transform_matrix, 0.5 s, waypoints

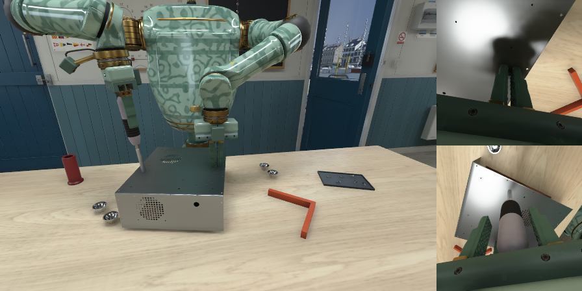R 471 -177 252, -4 9 -100, -89 -45 0, 56. L 460 33 118, 0 0 -100, -1 100 0, 6. Base. Camera 981 -32 364, -93 13 -35, 14 99 -1
right matrix: 0.446 -0.894 -0.045 0.471 -0.890 -0.449 0.086 -0.177 -0.097 0.002 -0.995 0.252; gripper: 0.056
left matrix: -1.000 -0.011 0.002 0.460 -0.011 1.000 -0.002 0.033 -0.002 -0.002 -1.000 0.118; gripper: 0.006
base: 0.000 0.000 0.000

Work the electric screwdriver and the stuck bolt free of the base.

right matrix: 0.446 -0.894 -0.052 0.473 -0.889 -0.449 0.092 -0.177 -0.105 0.005 -0.994 0.248
left matrix: -1.000 -0.011 0.002 0.460 -0.011 1.000 0.003 0.035 -0.002 0.003 -1.000 0.109; gripper: 0.003
